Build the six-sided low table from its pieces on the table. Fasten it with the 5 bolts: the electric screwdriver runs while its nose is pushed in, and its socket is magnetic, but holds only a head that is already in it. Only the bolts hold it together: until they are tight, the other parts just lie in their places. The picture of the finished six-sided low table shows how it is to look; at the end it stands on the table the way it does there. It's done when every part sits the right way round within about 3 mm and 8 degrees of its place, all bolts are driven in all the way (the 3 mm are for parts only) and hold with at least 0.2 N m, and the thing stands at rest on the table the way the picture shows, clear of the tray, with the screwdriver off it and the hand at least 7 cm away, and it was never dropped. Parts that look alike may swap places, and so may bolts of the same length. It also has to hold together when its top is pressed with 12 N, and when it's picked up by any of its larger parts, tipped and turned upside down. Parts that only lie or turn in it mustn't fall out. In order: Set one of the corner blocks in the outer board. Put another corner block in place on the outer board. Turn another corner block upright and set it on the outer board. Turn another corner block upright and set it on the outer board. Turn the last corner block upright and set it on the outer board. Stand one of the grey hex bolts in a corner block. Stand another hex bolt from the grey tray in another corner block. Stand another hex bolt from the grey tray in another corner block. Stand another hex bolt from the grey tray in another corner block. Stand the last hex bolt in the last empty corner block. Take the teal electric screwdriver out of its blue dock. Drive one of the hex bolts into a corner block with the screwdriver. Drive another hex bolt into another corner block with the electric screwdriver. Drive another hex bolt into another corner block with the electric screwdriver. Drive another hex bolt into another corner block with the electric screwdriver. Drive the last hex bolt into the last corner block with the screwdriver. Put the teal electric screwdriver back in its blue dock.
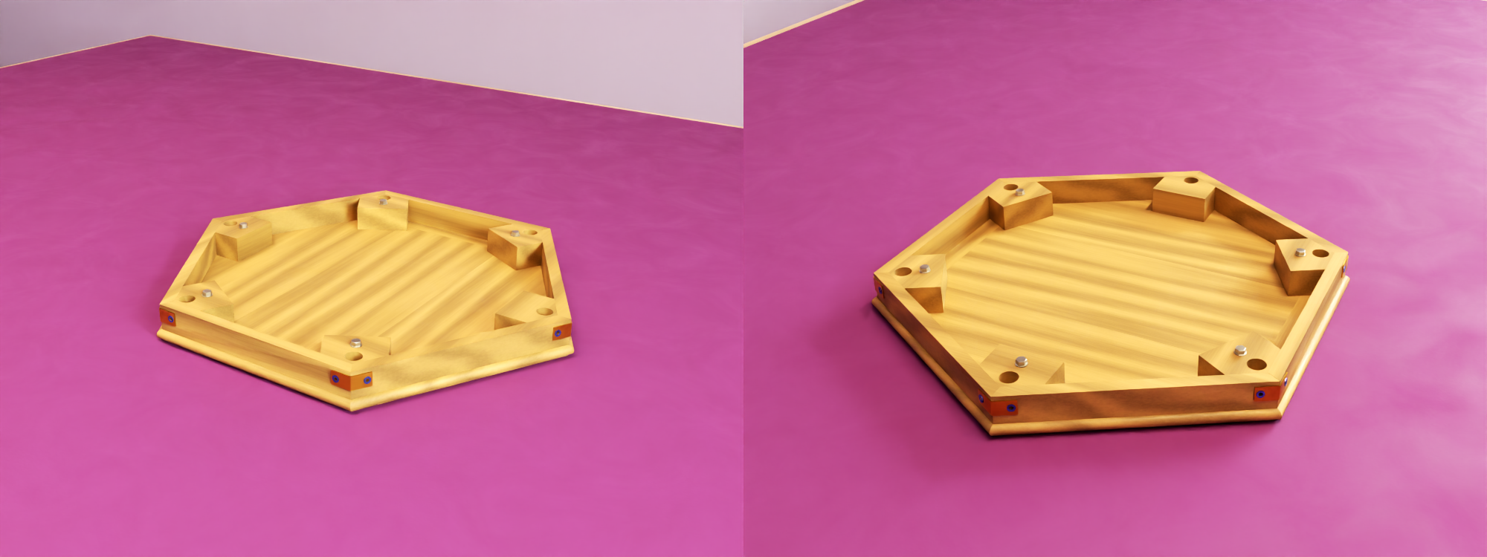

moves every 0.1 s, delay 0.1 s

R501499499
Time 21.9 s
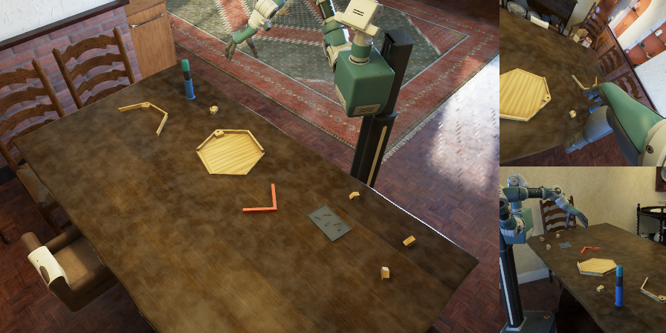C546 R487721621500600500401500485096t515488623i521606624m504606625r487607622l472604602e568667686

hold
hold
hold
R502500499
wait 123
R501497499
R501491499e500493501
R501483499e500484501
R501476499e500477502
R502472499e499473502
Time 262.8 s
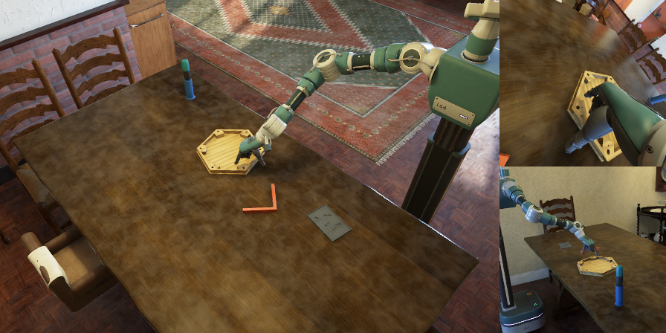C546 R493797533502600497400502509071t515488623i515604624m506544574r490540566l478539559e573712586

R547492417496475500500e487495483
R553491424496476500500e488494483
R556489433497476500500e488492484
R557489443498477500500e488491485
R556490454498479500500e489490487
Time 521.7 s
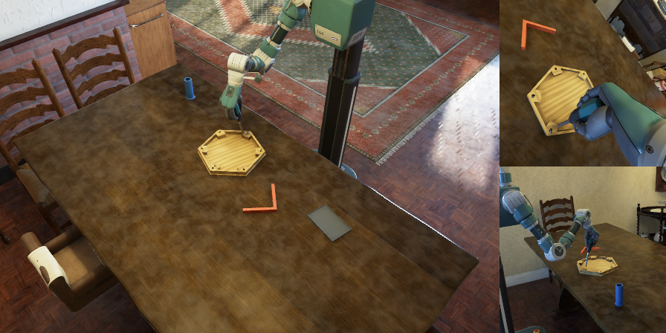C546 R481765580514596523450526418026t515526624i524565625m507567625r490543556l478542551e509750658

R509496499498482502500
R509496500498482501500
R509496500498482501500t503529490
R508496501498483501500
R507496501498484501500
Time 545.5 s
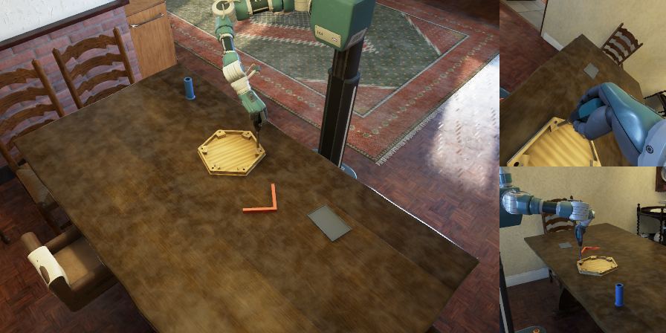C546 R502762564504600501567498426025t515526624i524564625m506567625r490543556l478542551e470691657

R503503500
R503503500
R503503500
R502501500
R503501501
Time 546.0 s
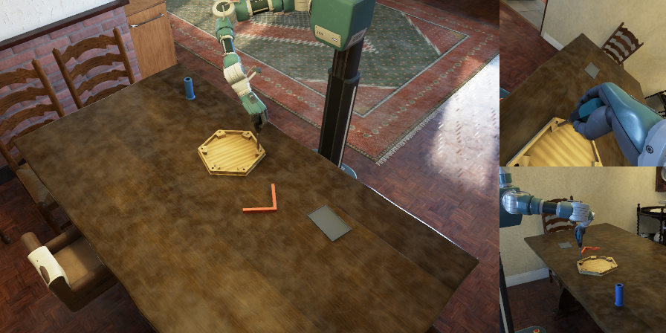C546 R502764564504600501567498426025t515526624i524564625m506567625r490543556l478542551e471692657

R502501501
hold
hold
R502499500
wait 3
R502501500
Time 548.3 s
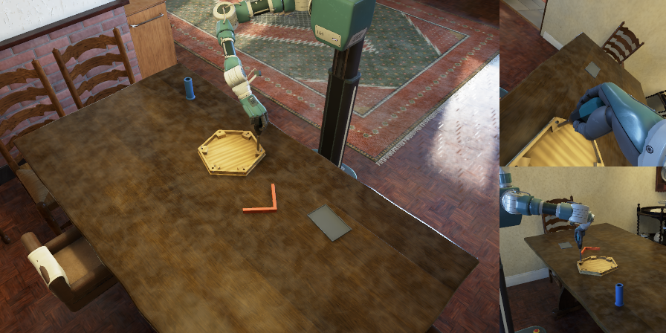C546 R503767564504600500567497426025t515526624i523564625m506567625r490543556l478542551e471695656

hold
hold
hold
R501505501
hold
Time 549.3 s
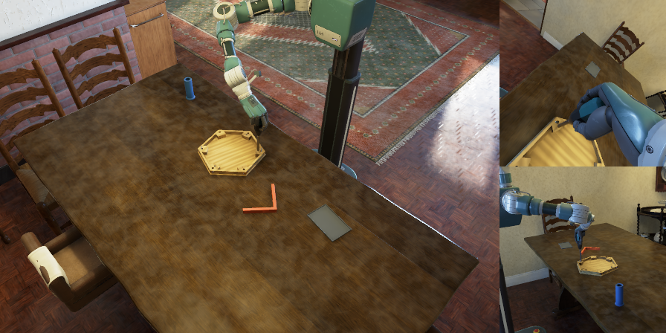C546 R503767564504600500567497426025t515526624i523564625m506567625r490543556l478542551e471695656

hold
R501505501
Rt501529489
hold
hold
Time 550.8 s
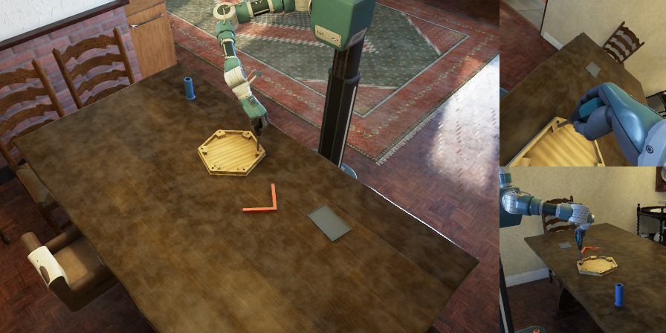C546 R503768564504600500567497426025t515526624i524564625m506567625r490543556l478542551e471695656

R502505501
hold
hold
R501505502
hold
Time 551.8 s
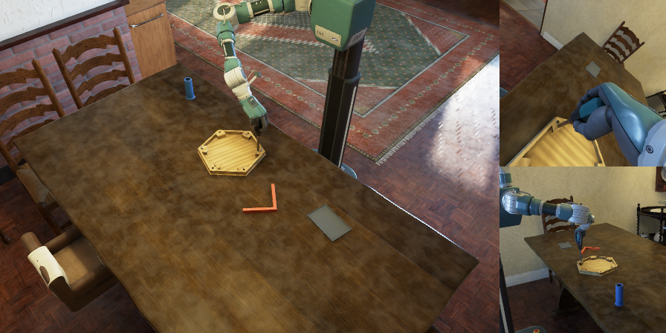C546 R503768564504600500567497426025t515526624i523564625m506567625r490543556l478542551e471695656

hold
hold
R500505500500500501500t508531489i498490497
hold
Rt504530489
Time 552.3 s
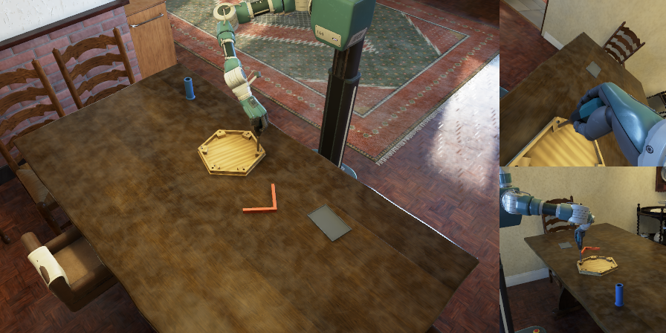C546 R503768564504600500568498426025t515526624i523564625m506567625r490543556l478542551e471696656

Ri498488496
hold
R501505502501500500500
hold
hold
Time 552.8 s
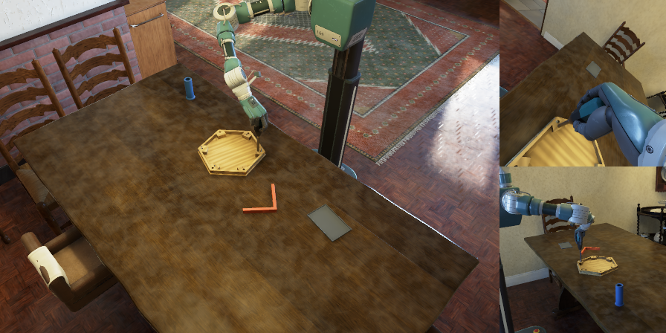C546 R503768564504600500567498426025t515526624i523565625m506567625r490543556l478542551e471696656

hold
hold
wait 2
Rt502529490
Re557634517
hold
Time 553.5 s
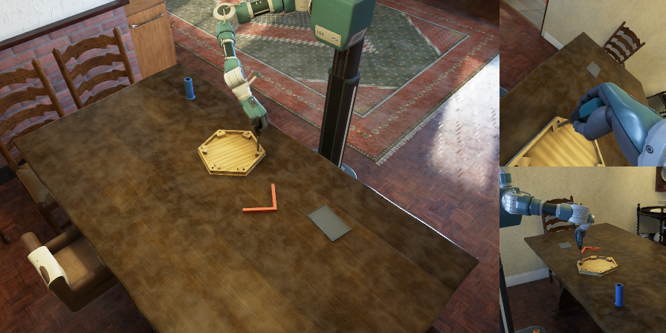C546 R503768564504600500568498427025t515526624i523564625m506567625r490543556l478542551e471696656

hold
R483508511
hold
R496502505i499488496
R498499502499500499500t507530490i499490497
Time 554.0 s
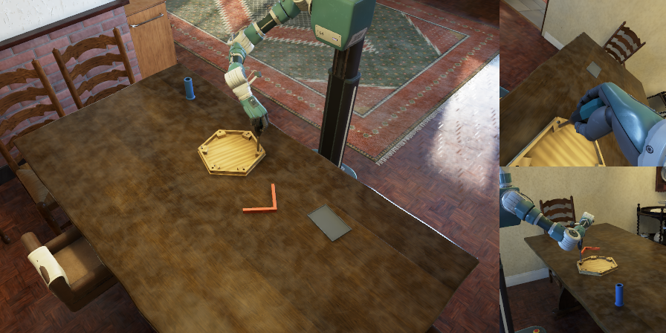C546 R503768565505600501568498427025t510525624i523562624m507568625r490544556l478542551e485729660

R493500506495501496500t510531489
R489502514491501493500t505530489
R487503518489500491500i498489496
R486505519489500490500
R486507517489500489500
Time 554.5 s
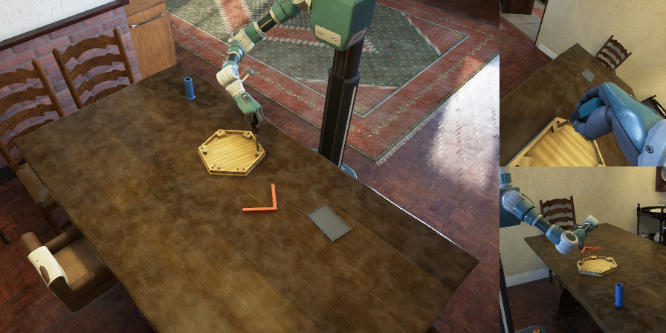C546 R498768570518597486566478428025t516526624i524564625m506567625r490543556l478542551e487731671

R486508516489500489500
R489507513491500492500
R493506510494500495500
R498503505497500497500
R500500502t502530489
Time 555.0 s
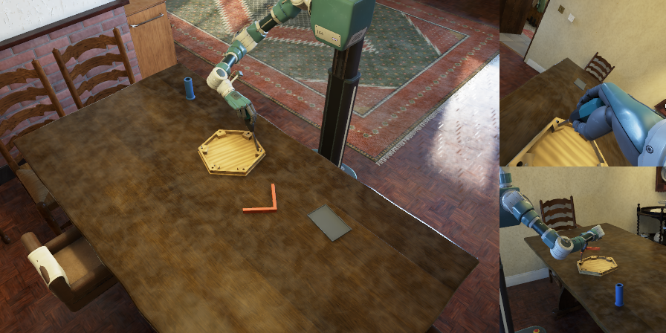C546 R493770575530591472561459433025t516525624i524564625m506567624r490543556l478542551e490735678

R501498501
R501496501
R500493502i498489497
R500492502
hold
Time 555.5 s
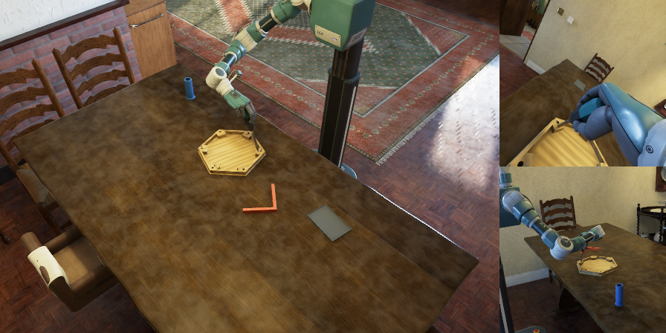C546 R492768576530591472561459433025t516525624i523564625m506567624r490543556l478542551e490734679

Rt501530489
R501498500
hold
hold
hold
hold
R501499500
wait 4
Rt500530489
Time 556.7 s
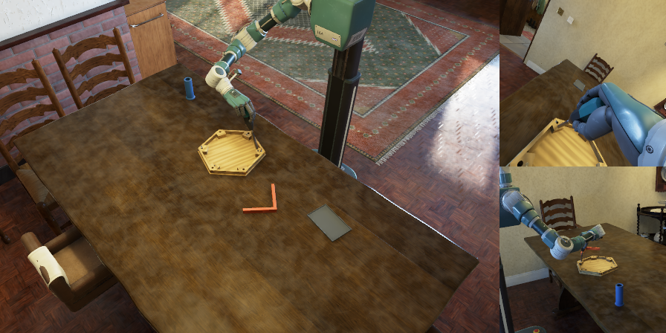C546 R492768576530591472561459433025t516525624i523564625m506567625r490543556l478542551e490734679

hold
hold
hold
Rt502530489
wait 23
R502498500501500501500
R503496497503502502500
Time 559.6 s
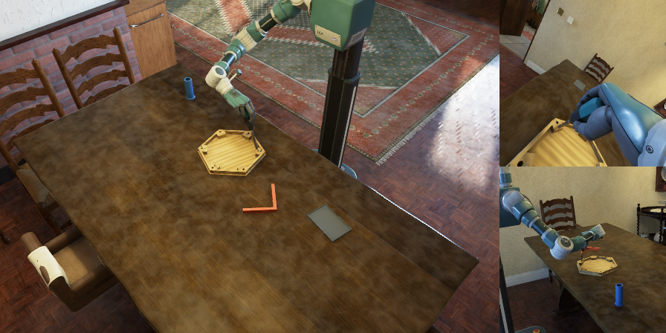C546 R492768576530591472561459432025t515525624i523564625m506567625r490543556l478542551e490734679

R504493492506503503500
R504492488509504504500
R505491485511505505500
R505491483513507505500
R505491482514507505500e489486477
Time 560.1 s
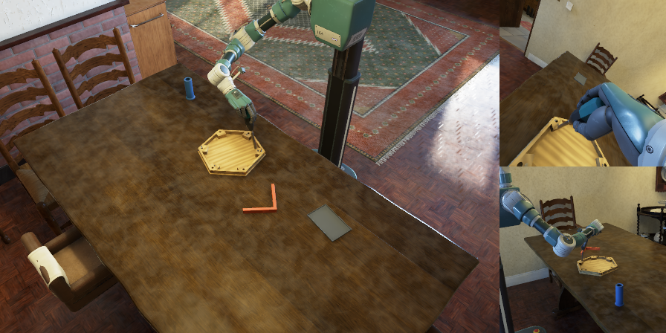C546 R493765571523596485558474423025t515526624i523564625m506567625r490543556l478542551e486730672

R504492481514507505500
R502493481514507505500
R502495481514506504500
R501496483512505503500
R501497486510505502500
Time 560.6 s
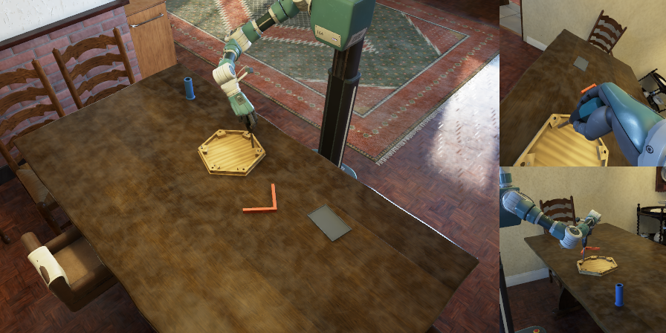C546 R494763562515599508550500413025t515526624i523564625m506567625r490543556l478542551e482724657

R500498490508504501500
R501498495504502501500
R501498498
hold
hold
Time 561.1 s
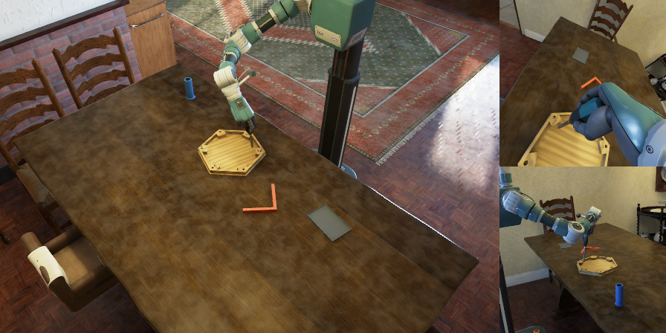C546 R493763559514598517546508411025t515526624i523564625m506567625r490543556l478542551e482722652

hold
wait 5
Rt503530489
hold
hold
hold
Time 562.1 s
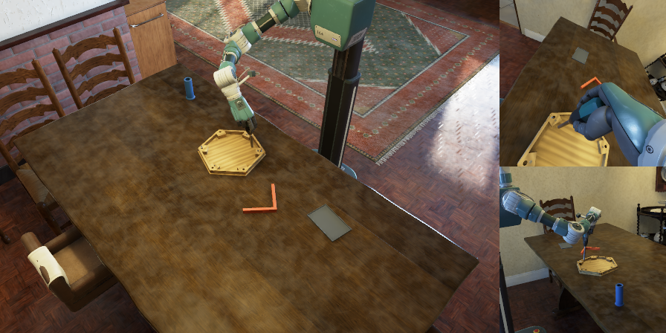C546 R493763559514598516546508411025t515526624i523564625m506567625r490543556l478542551e482722652

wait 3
R505499500
R512499500
R517500500
R517500500
R515500500
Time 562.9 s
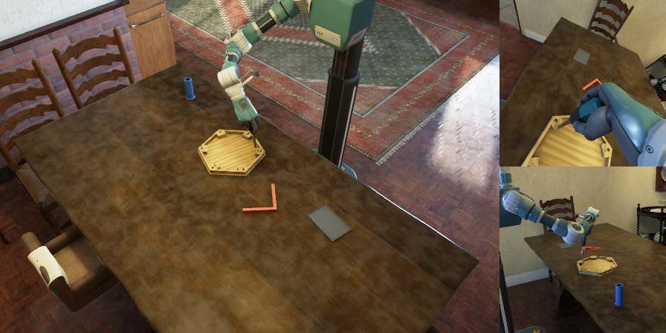C546 R498763559514598516546508411025t515526624i523564625m506567625r490543556l478542551e483723652

R513500499t502530489
R512500499
R510499499
R507499500
R504499500
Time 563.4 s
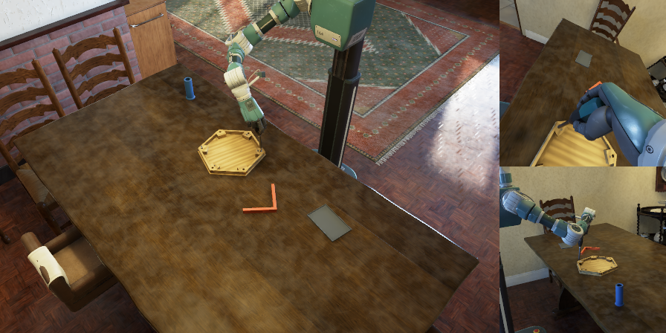C546 R503764558514598516546508411025t515526624i523564625m506567625r490543556l478542551e484725652

hold
hold
hold
R502498500
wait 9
R501499500
R501501500
R502503500
R502503500
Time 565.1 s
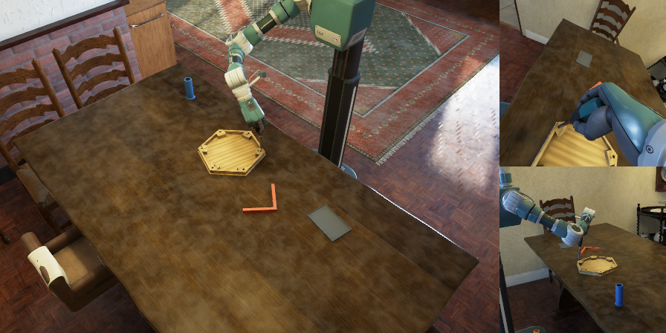C546 R503764558514598516546508411025t515526624i523564625m506567625r490543556l478542551e484725652

hold
R501500499
R502501499
hold
R501500500
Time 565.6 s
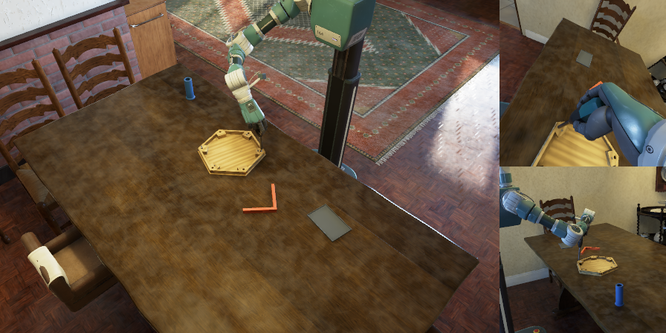C546 R504766558514598516546508411025t515526624i523564625m506567625r490543556l478542551e485726652

R501500500
R501501500
R501499500
hold
hold
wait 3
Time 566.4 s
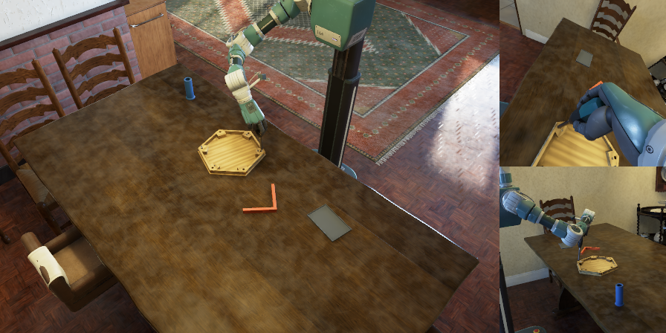C546 R503766558514598516546508411025t515526624i523564625m506567625r490543556l478542551e485726652

hold
hold
hold
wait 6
R504498508495500502500
R508497518489500505500
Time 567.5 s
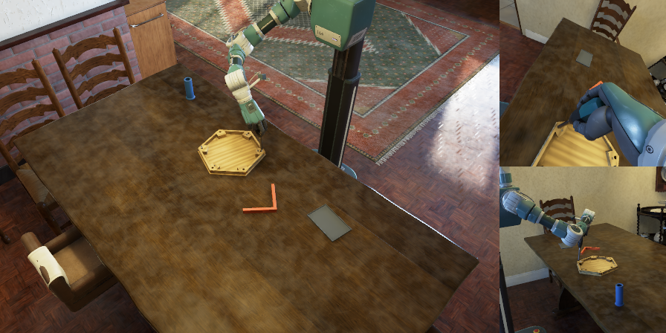C546 R504766559513598514546506411025t515526624i523564625m506567625r490543556l478542551e484726654

R511497525484500507500
R511499525483500507500
R509500518487505505500
R506500509493511503500
R505500503497515500500
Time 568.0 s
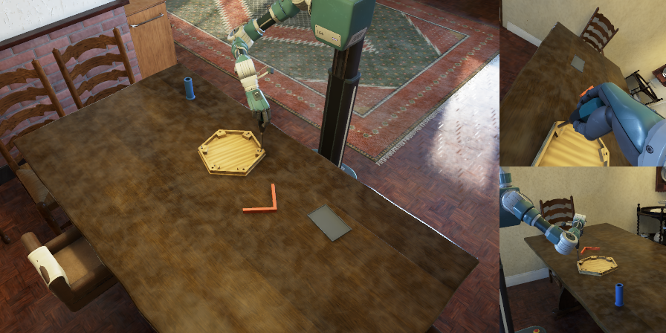C546 R507766568503599490539490408025t515526624i523564625m506567625r490543556l478542551e486730675

R503500501499516499500
R502500500499517499500
R502500500499518499500
R503500500499518499500
R502500500499518499500
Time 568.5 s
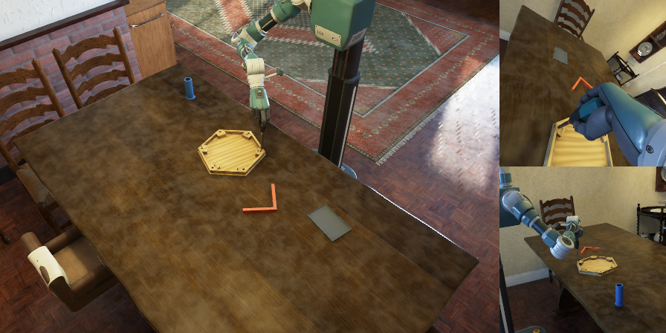C546 R508766568502599487511487401025t515526624i523564625m506567625r490543556l478542551e489734678

R502499500499518499500
R502499500499518499500
R502499500499518499500
R502499500499518499500
R502499500499518499500
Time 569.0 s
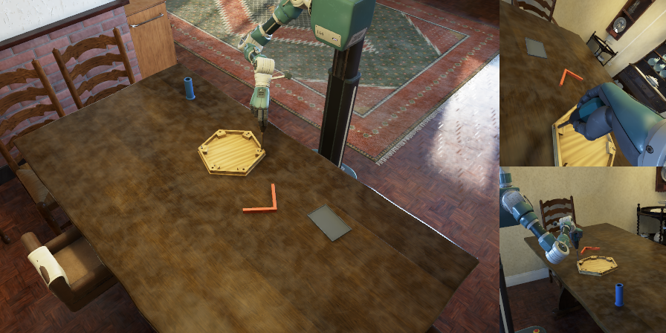C546 R508766568500599485475485404025t515526624i523564625m506567625r490543556l478542551e498743678

R502499500499518499500
R502499500499518499500
R502499500499518499500
R502499500499518499500
R501499501499517499500
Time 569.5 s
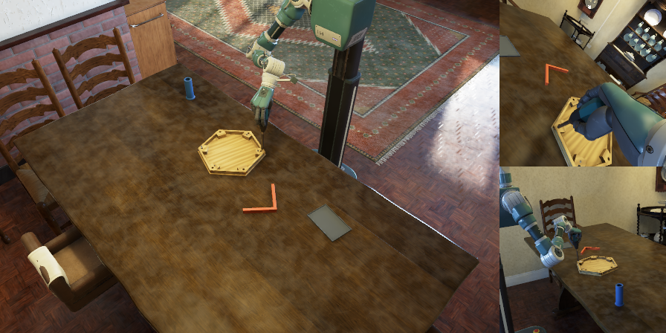C546 R508766568497598483445484418025t515526624i523564625m506567625r490543556l478542551e508750674

R501499501499517499500
R501499500499517499500
R502499501499510500500
R503500502499499502500
R503500504499490503500
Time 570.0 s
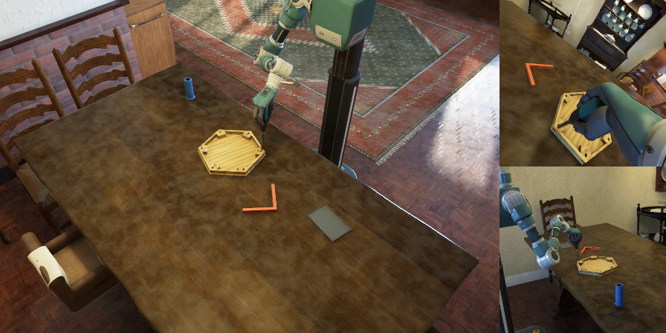C546 R508766569494598481430483431025t515526624i523564625m506567625r490543556l478542551e514754671

R503500505498485504500e483489520
R503500505498482504500
R503500504498482504500
R504500505498483504500t501529489
R505501507497484504500
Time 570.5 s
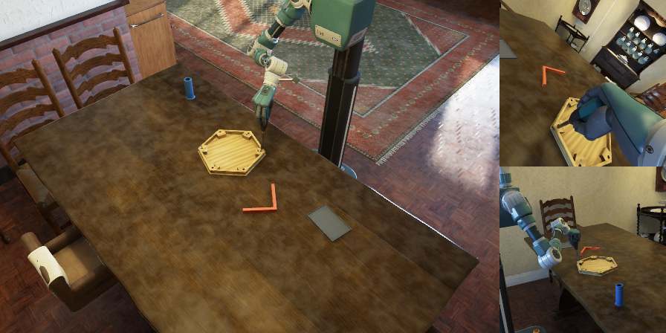C546 R509766571494597477452477416025t515526624i523564625m506567625r490543556l478542551e507749680

R506503511494486506500
R507505517489490508500
R509507520486493508500
R510509520486493508500
R508507514490495506500
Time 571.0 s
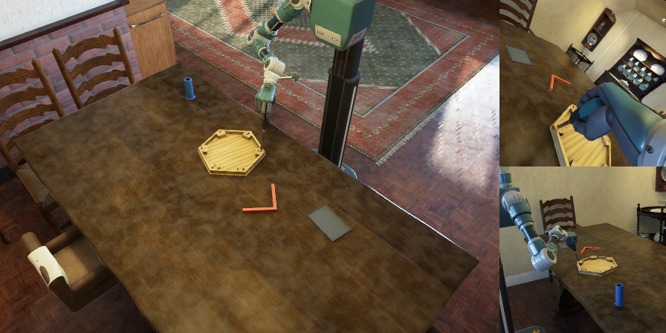C546 R512769579487589457475455414025t515526624i523564625m506567625r490543556l478542551e509743702

R504503506
R502500500499499501500
hold
R501498500
R501496501
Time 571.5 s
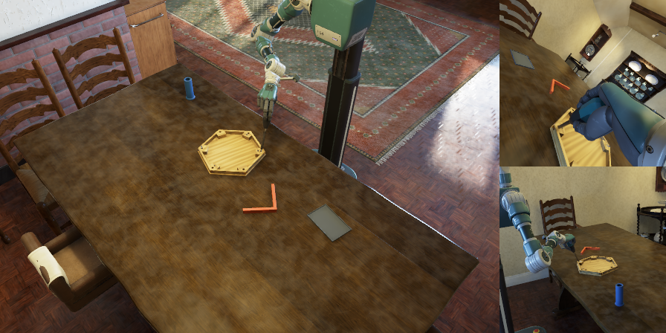C546 R513770580486587453479451415025t515526624i523564625m506567625r490543556l478542551e511743705

R499494495504501498500
R496491487509501496500
R493490480512500495500
R493490479513499495500
R493491480513500495500
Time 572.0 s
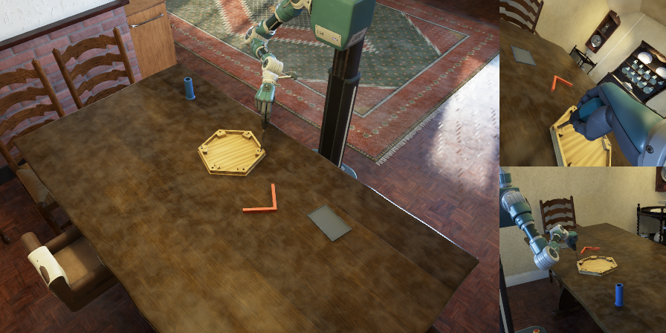C546 R510767574492594467475467409025t515526624i523564625m506567625r490543556l478542551e501742692

R494491481513500495500
R494491481513500495500
R493491480513500495500
R496489486509500497500e487490470
R499487494504500499500
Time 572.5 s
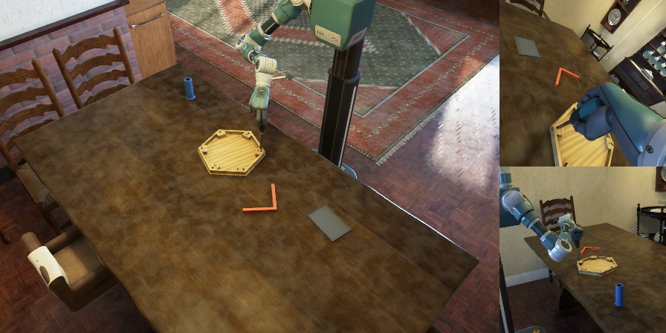C546 R507764565500599488473489404025t515526624i523564625m506567625r490543556l478542551e494739675

R501487500
R502488501
R496491500
R489495500
R483497501
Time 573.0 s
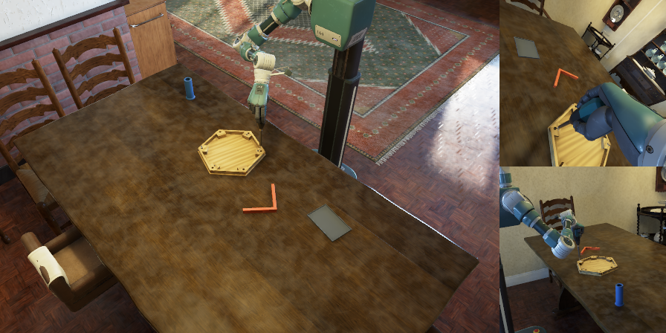C546 R504759565501599490473490404025t515526624i523564625m506567625r490543556l478542551e491736671

R483498502
R484497502
R484497502
R489497501
hold
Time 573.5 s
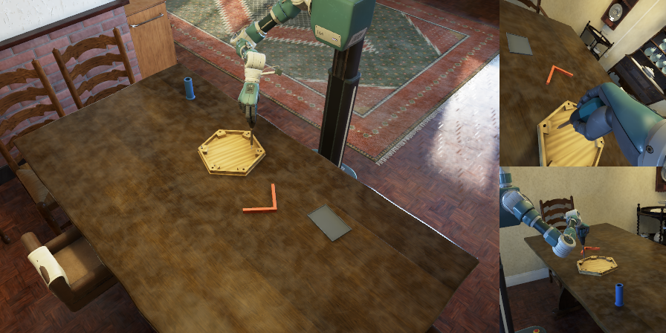C546 R495758566501599490473490404025t515526624i523564625m506567625r490543556l478542551e488733674

hold
hold
R502499500
Rt502529490
hold
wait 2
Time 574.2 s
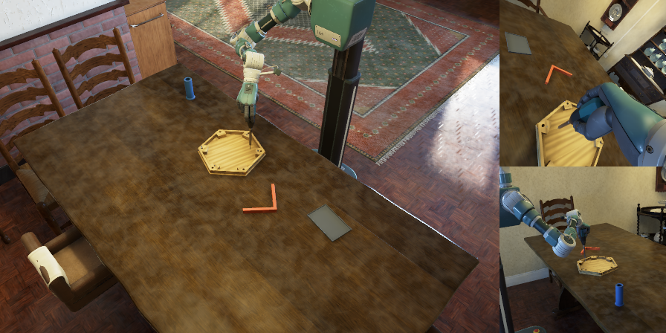C546 R495758566501599490473490404025t515526624i523564625m506567625r490543556l478542551e488733674

hold
hold
hold
hold
hold
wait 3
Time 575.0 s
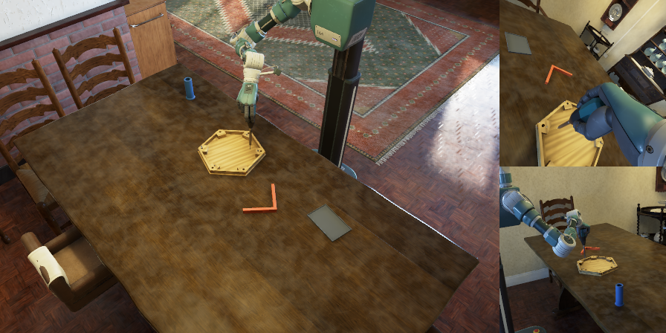C546 R495758566501599490473490404025t515526624i523564625m506567625r490543556l478542551e488733674

hold
R496498500500498500500
R485498501500495500500
R474497503501493500500
R468497504501491499500
R465496503500490500500
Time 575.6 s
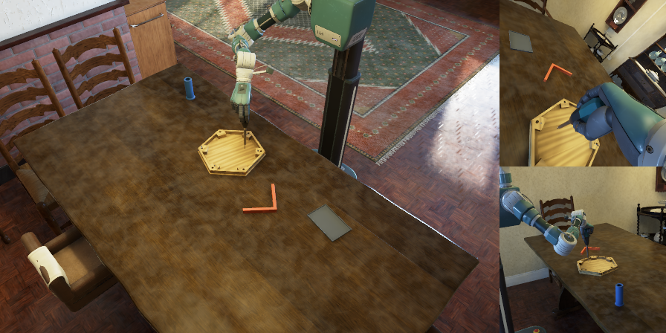C546 R486758567503600491483492402025t515526624i523564625m506567625r490543556l478542551e485728676

R464497503500490500500
R465497503500490500500
R465498503501490500500
R465498503501491500500
R467499502501491500500
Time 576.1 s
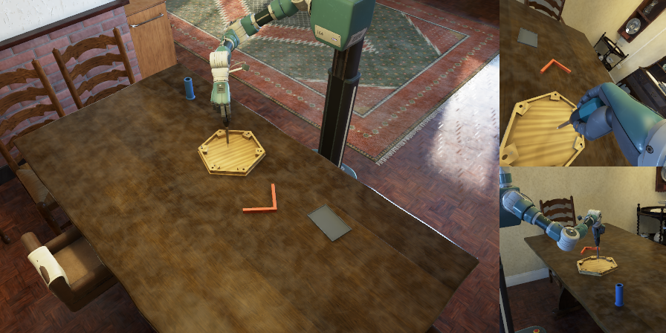C546 R466758569505600493501493400025t515526624i523564625m506567625r490543556l478542551e480722675

R469500502500491500500
R472501502500492500500
R476500502501493500500
R479501503501494500500
R481500502500495501500
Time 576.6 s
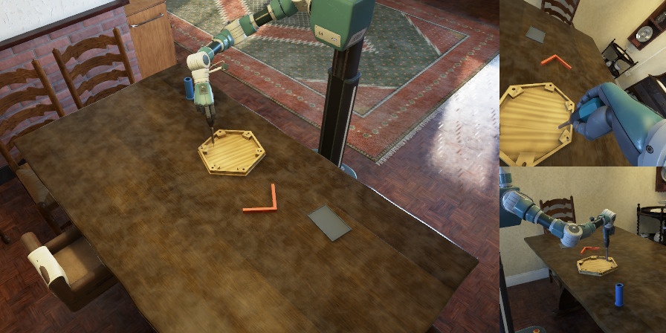C546 R451759570507600495515494401025t515526624i523564625m506567625r490543556l478542551e479719669

R484499502500495501500
R487498501501496501500
R491499501501497500500
R494499501500498500500
R498498501500499500500
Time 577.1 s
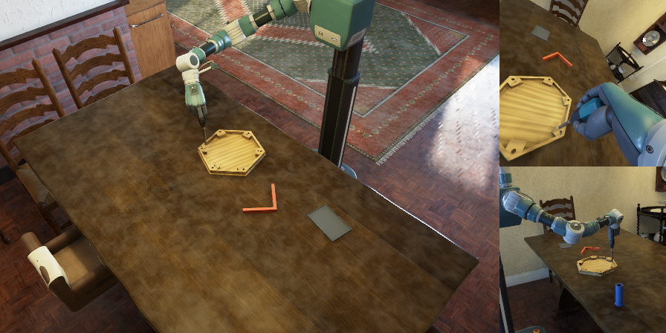C546 R444759571507600496521495402025t515526624i523564625m506567625r490543556l478542551e478717664

hold
R502498500
hold
hold
hold
hold
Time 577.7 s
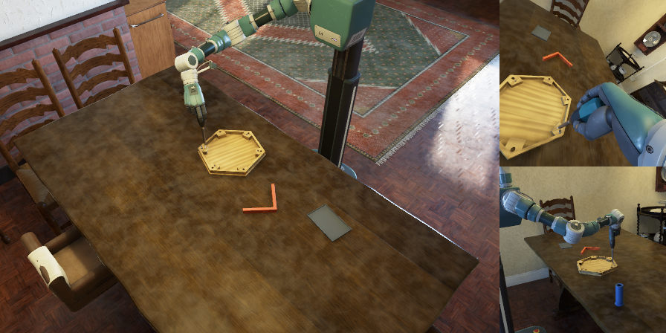C546 R444759571507600496522495403025t515526624i523564625m506567625r490543556l478542551e478717664

hold
hold
hold
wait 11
R501499499
R500500499
